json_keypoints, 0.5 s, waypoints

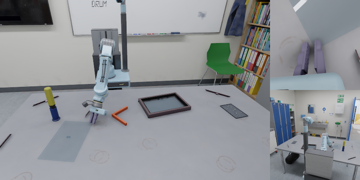R 760 -77 778, 57 -34 -75, -51 -86 0, 12. Base. Camera 1561 88 1414, -87 11 -48, 12 99 0
{"arm": {"points": [690.8, -36.1, 867.1, 767.8, -63.3, 777.8, 751.4, -90.6, 777.6]}, "base": [0.0, 0.0, 0.000]}

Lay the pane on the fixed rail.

{"arm": {"points": [694.3, -41.4, 885.5, 771.2, -67.6, 795.7, 755.0, -95.2, 795.6]}, "base": [0.0, -0.1, 0.000]}
